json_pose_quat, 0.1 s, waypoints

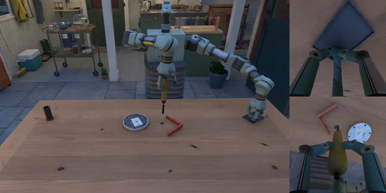R 585 -50 1039, -5 -3 -100, -26 -97 4, 23, tips 0 -20 146, 17 9 145, -16 9 146. L 532 527 776, 0 0 -100, -16 99 0, 0, tips 0 5 143, 5 0 143, -5 -4 143. Base. Camera 1533 -159 1545, -86 0 -51, 1 100 -1
{"right": {"position": [0.585, -0.050, 1.039], "rotation": [0.018, 0.991, -0.130, -0.023], "gripper": 0.023, "thumb": [0.000, -0.020, 0.146], "index": [0.017, 0.009, 0.145], "middle": [-0.016, 0.009, 0.146]}, "left": {"position": [0.532, 0.527, 0.776], "rotation": [0.001, 0.081, -0.997, -0.001], "gripper": 0.000, "thumb": [0.000, 0.005, 0.143], "index": [0.005, 0.000, 0.143], "middle": [-0.005, -0.004, 0.143]}, "base": [0.000, 0.000, 0.000]}

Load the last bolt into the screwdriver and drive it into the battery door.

{"right": {"position": [0.585, -0.051, 1.040], "gripper": 0.008, "thumb": [0.003, 0.010, 0.127], "index": [-0.016, -0.013, 0.117], "middle": [0.012, -0.008, 0.126]}, "left": {"position": [0.532, 0.527, 0.804], "rotation": [0.000, 0.085, -0.996, -0.001], "gripper": 0.031, "thumb": [0.000, -0.017, 0.127], "index": [-0.024, 0.014, 0.116], "middle": [0.024, 0.014, 0.115]}}
